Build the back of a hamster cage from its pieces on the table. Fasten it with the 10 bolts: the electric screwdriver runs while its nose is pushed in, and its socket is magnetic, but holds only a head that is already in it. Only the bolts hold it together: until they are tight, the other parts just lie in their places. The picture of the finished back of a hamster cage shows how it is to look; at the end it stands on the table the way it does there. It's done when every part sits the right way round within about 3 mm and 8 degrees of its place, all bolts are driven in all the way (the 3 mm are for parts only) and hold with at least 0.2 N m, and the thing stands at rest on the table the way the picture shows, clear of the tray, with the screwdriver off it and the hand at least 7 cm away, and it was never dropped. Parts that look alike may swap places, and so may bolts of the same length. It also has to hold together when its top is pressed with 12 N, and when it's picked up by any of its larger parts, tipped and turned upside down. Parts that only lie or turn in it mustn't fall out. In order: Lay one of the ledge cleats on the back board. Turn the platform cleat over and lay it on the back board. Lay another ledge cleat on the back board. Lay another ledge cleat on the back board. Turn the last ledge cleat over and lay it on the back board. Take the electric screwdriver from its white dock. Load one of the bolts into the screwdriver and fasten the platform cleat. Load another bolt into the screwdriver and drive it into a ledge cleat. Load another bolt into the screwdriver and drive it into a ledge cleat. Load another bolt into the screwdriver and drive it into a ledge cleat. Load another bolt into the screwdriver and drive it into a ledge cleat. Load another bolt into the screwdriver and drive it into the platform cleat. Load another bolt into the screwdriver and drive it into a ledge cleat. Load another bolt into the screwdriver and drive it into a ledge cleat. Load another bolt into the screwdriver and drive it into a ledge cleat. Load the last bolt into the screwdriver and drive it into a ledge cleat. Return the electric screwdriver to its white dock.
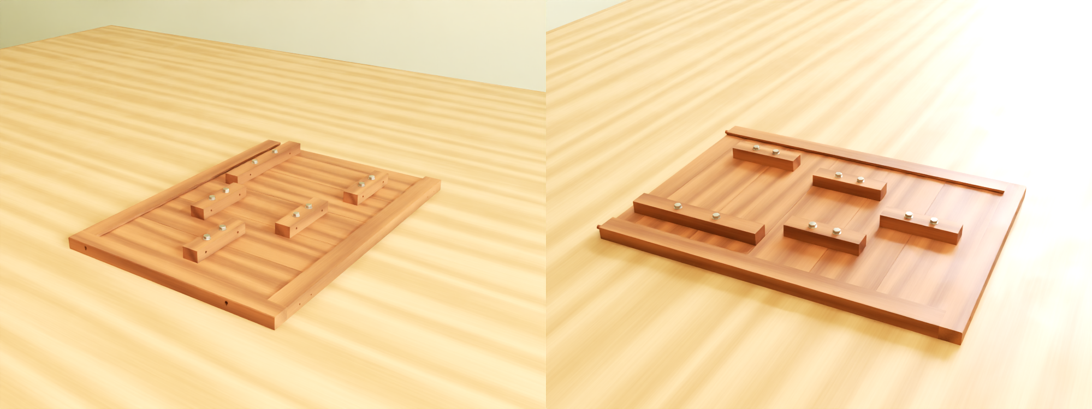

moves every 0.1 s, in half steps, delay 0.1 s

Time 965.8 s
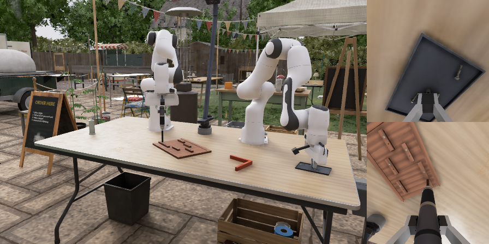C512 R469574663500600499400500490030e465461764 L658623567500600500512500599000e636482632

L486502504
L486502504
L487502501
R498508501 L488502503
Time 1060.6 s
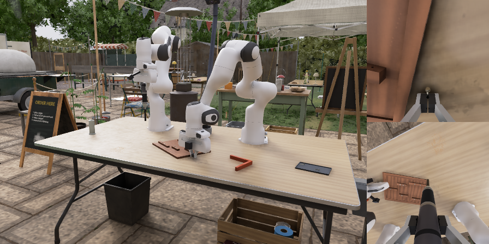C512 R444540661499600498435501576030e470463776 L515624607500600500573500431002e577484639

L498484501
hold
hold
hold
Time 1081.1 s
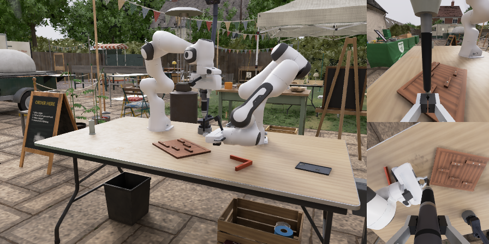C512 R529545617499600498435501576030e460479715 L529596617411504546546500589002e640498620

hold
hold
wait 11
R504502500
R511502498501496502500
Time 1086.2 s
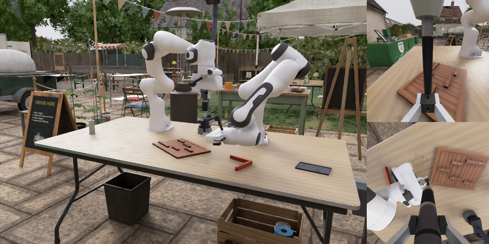C512 R530546617498600498436500576030e461479714 L529595617411504546546501589003e640498620

hold
hold
R485498506498498501500 L517500490497500499500e511496507
R464496518 L541500479490500499500
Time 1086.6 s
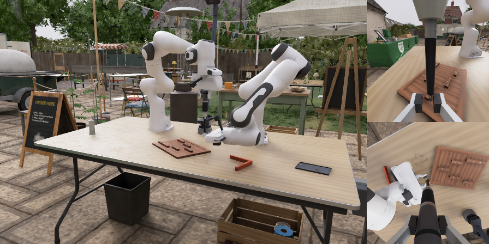C512 R530546617499600500436500576030e461479714 L529595617411504546546501589016e640498620

R447506533e473464546 L567502468469502502505
R439526542501500497500 L581502464445506504500
R438548548 L590504459430510503500
R439558547 L588504460426516504497
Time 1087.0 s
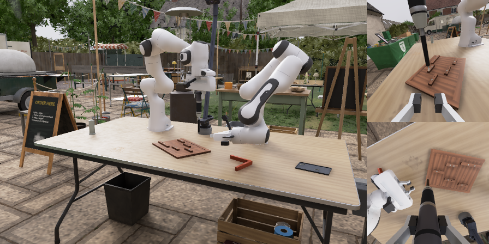C512 R521549623500600498435501576030e457473722 L541596611412513545547521586021e644492626

R449562539 L591506461426520504500e507456552
R458556531500498500500 L592508460425522502500
R472544523 L592510460427526501500
R483532515 L589508462428532500500
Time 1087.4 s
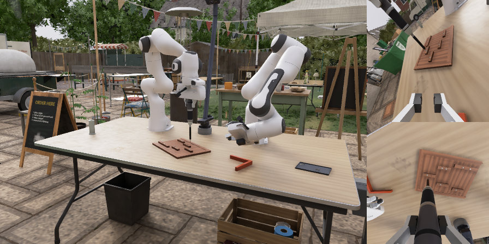C512 R509563632501600498434502575030e455468731 L563597602418539542556566550018e645480640

R492518507 L589508462431534501500
L591510461433538500500e502482531
L591512461436542498500
L588510460437544495500
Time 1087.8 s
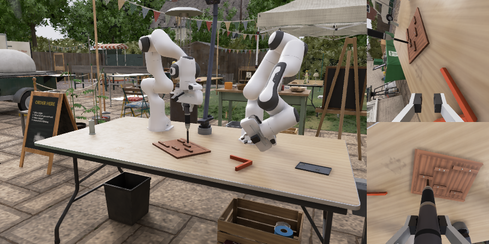C512 R507566633500600499434501575030e455468731 L580599595426556537562578503018e645477645

L588510460439546494500
L591512461441550495500
L592514460445554493500e513500511
L591514458448556491500
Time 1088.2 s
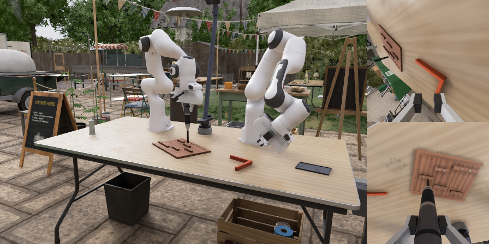C512 R507566633500600499434501575030e455468731 L602602586442576530553562443018e646475650

L590516459452558489500
L591518461454560488500
L591518461455562487500
L590516459459562485500
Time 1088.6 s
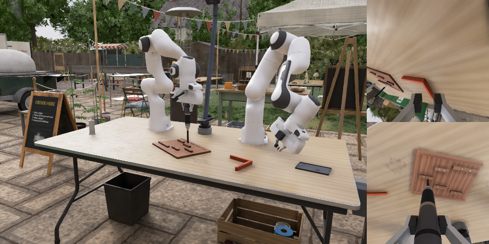C512 R507566633500600499434501575030e455468731 L619605579458588522528536411018e649476651

L589516458464564482500
L589516458467566480500
L588516460469568479500
L588516460473568477500e523518491
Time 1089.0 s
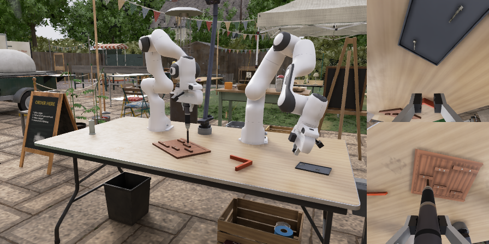C512 R507566633500600499434501575030e455468731 L638608570477597513484509402018e652478650

L581520464477564476500
L572528469482556478500
L549530481488538484500
L523530491495516491500
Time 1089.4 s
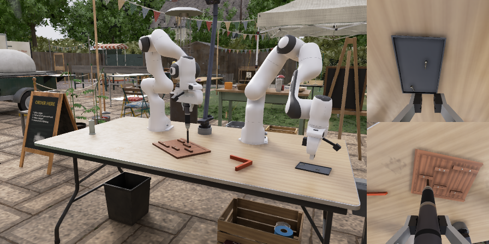C512 R507566633500600499434501575030e455468731 L656612563496600502441500419018e657482648

L502522496
hold
hold
hold
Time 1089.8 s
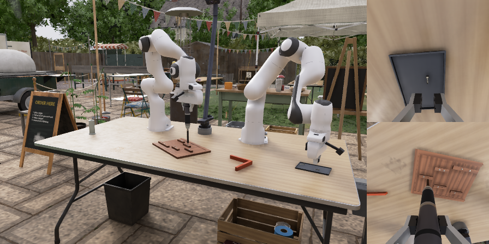C512 R507566633500600499434501575030e455468731 L658616562500600500435500424018e659485645

L501500502
hold
L500500500
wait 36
R500504500 L500508500
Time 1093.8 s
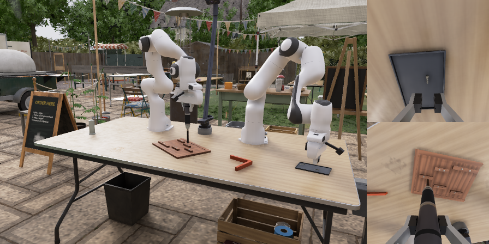C512 R507566633500600499434501575030e455468731 L658616562500600500435500424018e659485645

R498510501 L501518502
R497512502 L499526503
R498510501 L500526500
R498508501 L499522498
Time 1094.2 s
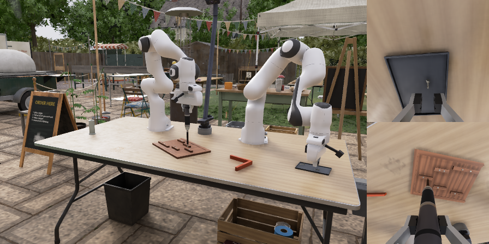C512 R507568634500600498434501575030e455469730 L658620562500600500435500424018e660487644

R500506500 L500516500
R500504500 L500508500
L500506500
R500502500 L500506500
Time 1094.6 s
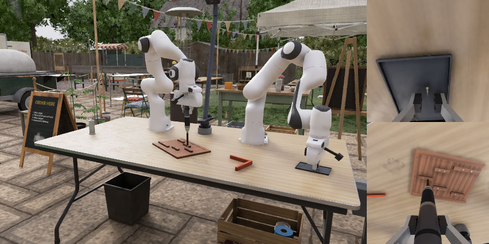C512 R507570634500600499434501575030e455469729 L658623562500600500435500424018e660489642

R500504500 L500506500
L500506500
L500504500
hold
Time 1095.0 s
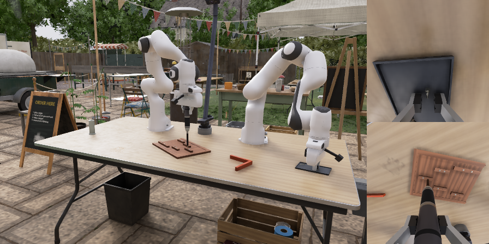C512 R507570634500600499434501575030e454469729 L658625562500600500435500424018e661490641

hold
L500500500
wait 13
R499502498
R501500497
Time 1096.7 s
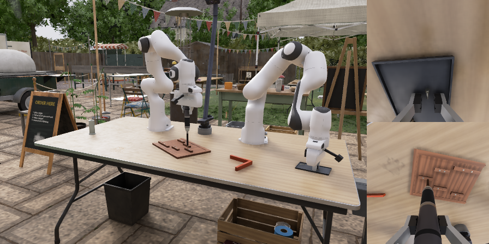C512 R507570633500600499434501575030e454469729 L658625562500600500435500424018e661490641

R502500496
hold
R500500500
R498502501
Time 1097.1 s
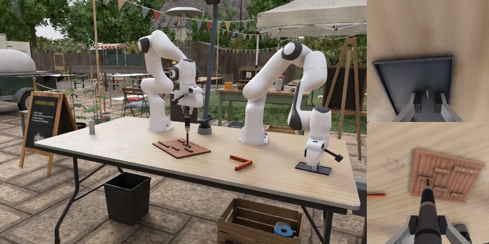C512 R507570633500600499434501575030e454469728 L658625562500600500435500424018e661490641

R499502503
hold
hold
hold
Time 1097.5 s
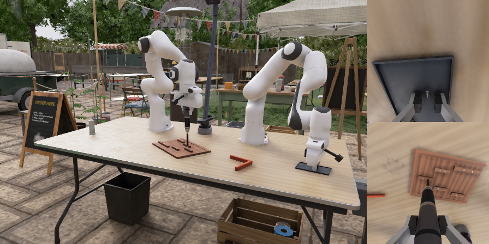C512 R507571634500600498434501575030e454469729 L658625562500600500435500424018e661490641

hold
Re509498504
hold
hold
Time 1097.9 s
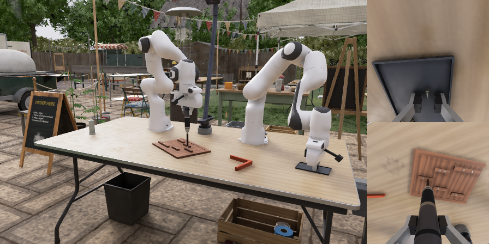C512 R507571633500600499434501575030e455469729 L658625562500600500435500424018e661490641

hold
R500498500
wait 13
R500502500
R500514500
R500524500
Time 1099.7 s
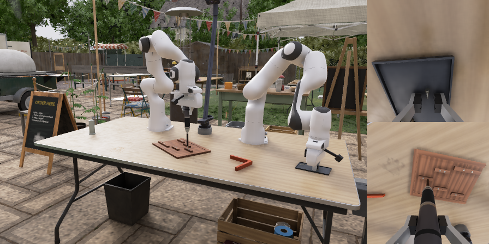C512 R507571633500600499434501575030e455469729 L658625562500600500435500424018e661490641

R500522500
R500514500
R498512501
hold
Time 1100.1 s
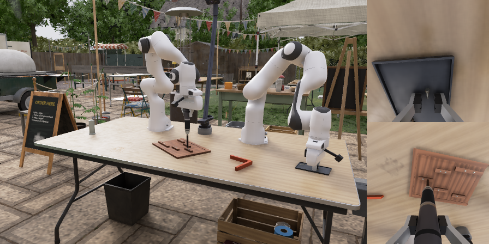C512 R507574633500600499434501575030e455470727 L658625562500600500435500424018e661490641

hold
hold
hold
R498510501 L500502500
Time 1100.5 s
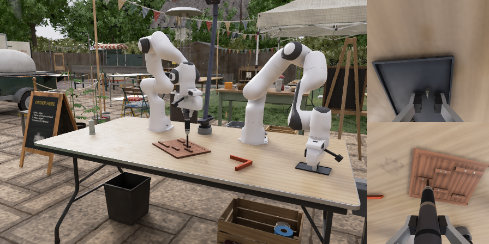C512 R507574633500600499434501575030e455470727 L658625562500600500435500424018e661490641

hold
R498510501 L500502500
L500502500
hold
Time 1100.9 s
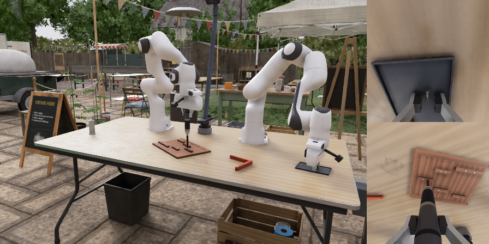C512 R507574633500600499434501575030e455470727 L658625562500600500435500424018e661490641

hold
hold
hold
hold
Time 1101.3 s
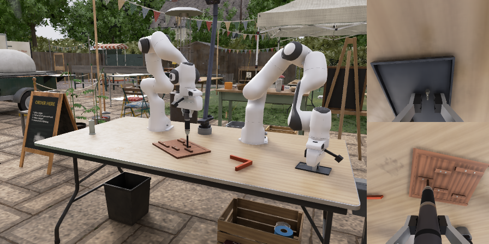C512 R507574633500600499434501575030e455470727 L658625562500600500435500424018e661491641

hold
hold
hold
hold
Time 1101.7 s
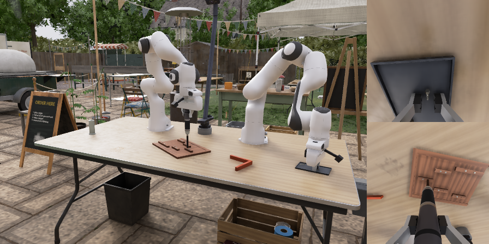C512 R507574633500600499434501575030e455470727 L658625562500600500435500424018e661491641

hold
R498508501
hold
hold
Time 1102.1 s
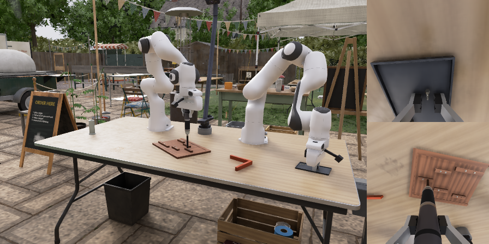C512 R507575633500600499434501575030e455470727 L658625562500600500435500424018e661491641

hold
R498508501
L500500500
hold
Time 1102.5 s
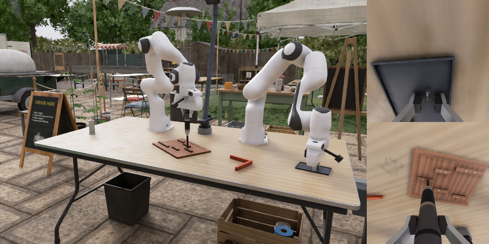C512 R507575633500600499434501575030e455470727 L658625562500600500435500424018e661491641

R498508501 L500500500500500500482
hold
hold
R498508501
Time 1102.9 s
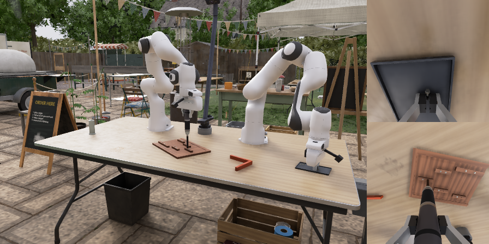C512 R507575633500600499434501575030e455470727 L658625562500600500435500424002e661490641

L500498500
L500492500
R498508501 L500484500
L500478500
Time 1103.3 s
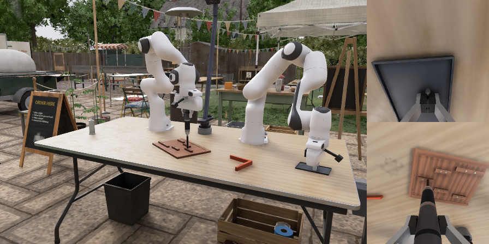C512 R507575633500600499434501575030e455470727 L658624562500600500435500424002e660489642

L501476502
R498508501 L503484501
hold
hold
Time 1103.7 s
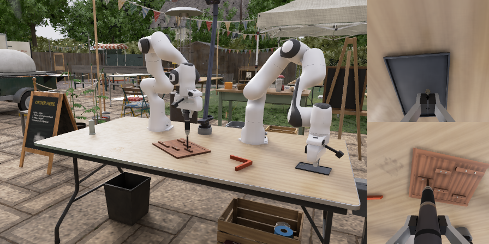C512 R507575633500600499434501575030e455470727 L659620562500600500435500424002e659487643

hold
R498508501
hold
R498508501
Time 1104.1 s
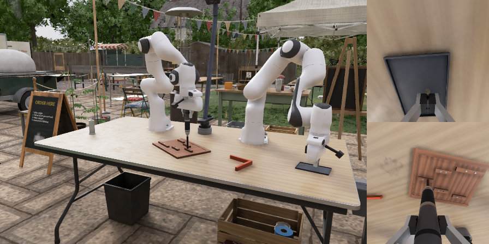C512 R507575633500600498433501574030e455470727 L659620562500600500435500424002e660487643

hold
hold
hold
hold
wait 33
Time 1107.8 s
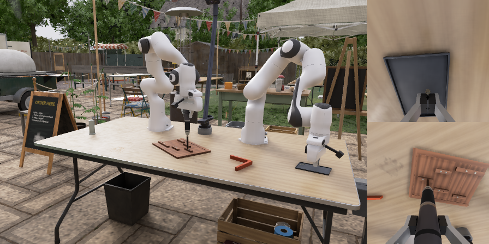C512 R507575633500600498434501575030e455470727 L659620562500600500435500424002e660487643

hold
hold
hold
hold
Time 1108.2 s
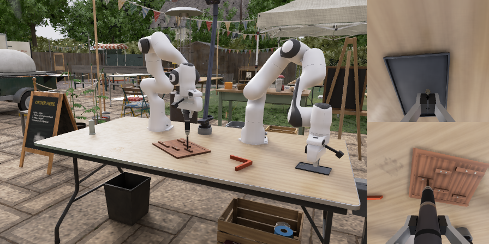C512 R507575633500600498434501575030e455470727 L659620562500600500435500424002e660487643

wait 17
R502508496504500502500 L497496502501498502500
R519506477514500513500e510528453 L482482508503488505500
R536506458525500520500 L464468518506472510500
R543512450529500522500 L440468528515454517500
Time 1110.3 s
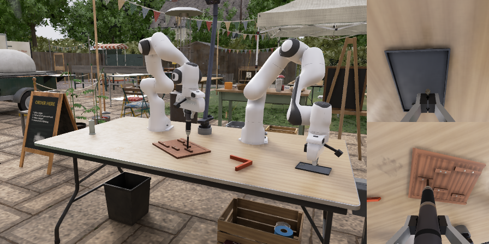C512 R510575630493600506434491575030e456473723 L656618564498600501441500420002e659486644

R541516451527500523500 L422476534520440523500
R542518453526500522500 L413482537525436523500
R539518456524500521500 L415484538526436522500e491488512
R533508462518502515500 L411486538531436521500
